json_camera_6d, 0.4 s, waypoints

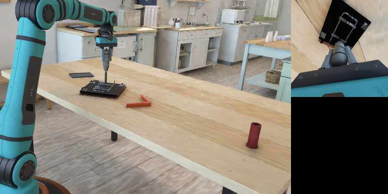R -223 -215 1686, -7 95 31, -83 12 -54, 37. Base. Camera 1297, 7 -94 -32
{"arm": {"position": [-0.223, -0.215, 1.686], "rotation": [0.547, 0.299, -0.782, -0.834, 0.119, -0.538], "gripper": 0.037}, "base": [0.000, 0.000, 0.000]}

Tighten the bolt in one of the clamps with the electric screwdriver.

{"arm": {"position": [-0.223, -0.208, 1.690], "rotation": [0.546, 0.305, -0.780, -0.835, 0.123, -0.536], "gripper": 0.026}, "base": [0.000, 0.000, 0.000]}
